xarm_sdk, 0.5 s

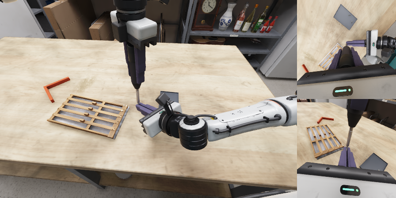R 475 -34 91, 77 41 -49, 47 -88 0, 3. L 486 -30 239, 0 1 -100, -88 -47 -1, 36. Base. Camera 148 -13 499, 66 -11 -74, -16 -99 0
right.set_servo_cartesian([475.2, -33.7, 91.5, 179.5, -60.5, 28.3])
right.set_gripper_position(17)
left.set_servo_cartesian([486.4, -29.9, 239.1, -179.7, 0.2, -62.0])
left.set_gripper_position(241)
base.move(0.0, 0.0, 0.0)

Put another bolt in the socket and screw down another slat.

right.set_servo_cartesian([474.8, -34.5, 92.5, 179.9, -61.6, 27.9])
right.set_gripper_position(36)
left.set_servo_cartesian([487.0, -30.1, 230.9, -179.6, 0.2, -62.0])
left.set_gripper_position(175)
